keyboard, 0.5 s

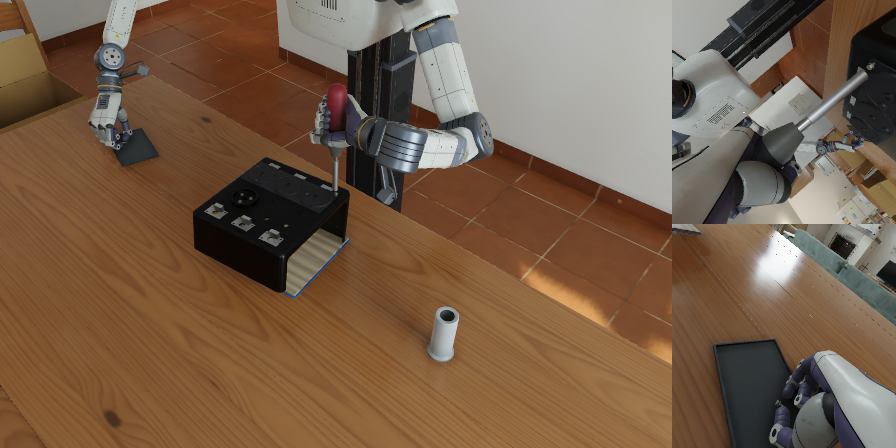R -561 853 1274, 17 98 -4, -25 0 -97, 3, tips 17 34 106, 18 60 108, 6 43 74, -10 40 66, -21 39 60. L -59 566 911, -97 8 22, -23 -16 -96, 0, tips 37 -65 102, 20 -35 73, 6 -33 72, -8 -28 68, -21 -28 66. Base. Camera 1611, 0 66 75, 100 0 0

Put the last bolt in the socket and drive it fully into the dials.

R> f4 x1 thumb 0 0 1 L> middle -1 0 1 ring -1 0 0
